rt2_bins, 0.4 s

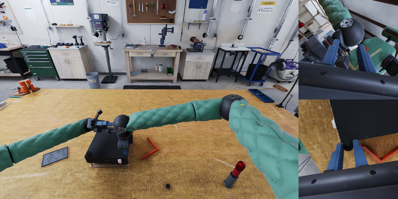R 617 141 922, 1 2 -100, 100 0 1, 21. L 663 221 1082, -39 -82 42, -51 57 64, 38. Camera 155 7 1568, 84 0 -54, 1 -100 0

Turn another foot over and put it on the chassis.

0 128 128 121 126 131 128 255 128 128 128 128 128 128 166
